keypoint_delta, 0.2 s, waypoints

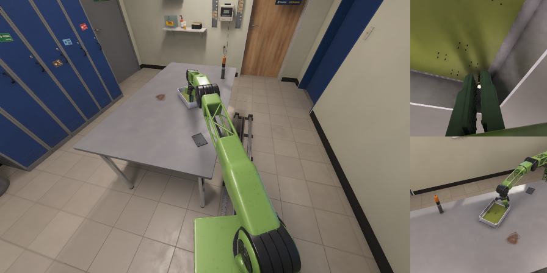R -127 712 1107, -9 98 -19, 88 0 -47, 8. Base. Head -4 46. Camera 745, 0 72 69, 100 0 0

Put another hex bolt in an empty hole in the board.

R500502500507499496493499504 B500500500
